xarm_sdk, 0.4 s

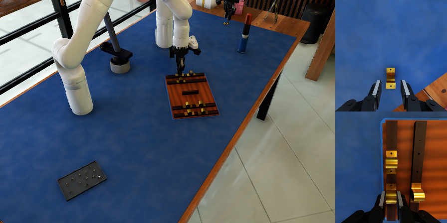R 301 102 807, 0 -1 -100, 65 -76 0, 18. L 257 763 817, -1 0 -100, -76 65 1, 34. Camera 875 -877 1617, -40 60 -70, 83 55 0
right.set_servo_cartesian([301.0, 101.9, 806.9, 179.8, 0.4, 40.9])
right.set_gripper_position(174)
left.set_servo_cartesian([257.0, 763.2, 817.1, 179.5, -0.1, -130.3])
left.set_gripper_position(342)

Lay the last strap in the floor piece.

right.set_servo_cartesian([300.4, 101.2, 802.7, 179.7, 0.0, 40.9])
right.set_gripper_position(126)
left.set_servo_cartesian([258.2, 762.9, 806.0, 179.5, 0.0, -130.4])
